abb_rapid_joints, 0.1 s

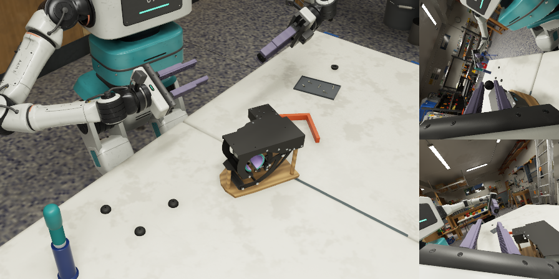R joints 30 53 -36 117 -41 47 -42, 384 -34 290, 0 100 1, 87 1 -50, 44. L joints 98 75 -105 102 165 -63 31, 420 175 285, 0 -96 -30, -50 26 -83, 28. Torso joints 327. Base. Camera 1258 -737 971, -59 51 -63, 64 77 2
T_ROB_R: MoveAbsJ [29.5,53.3,-36.0,117.0,-40.7,47.4,-42.5], vmax, fine, tool0;
T_ROB_R: g_MoveTo 43.9;
T_ROB_L: MoveAbsJ [98.1,75.5,-104.9,102.4,164.9,-62.6,30.8], vmax, fine, tool0;
T_ROB_L: g_MoveTo 27.9;
Set_torso [326.9];
Set_base [0.0,0.0,0.0];

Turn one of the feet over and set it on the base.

T_ROB_R: MoveAbsJ [29.6,53.6,-36.6,116.9,-40.1,47.1,-43.4], vmax, fine, tool0;
T_ROB_L: MoveAbsJ [76.8,73.8,-84.7,108.7,164.1,-54.7,30.9], vmax, fine, tool0;
T_ROB_L: g_MoveTo 25.2;
Set_torso [329.7];
Set_base [-0.2,-0.1,0.0];
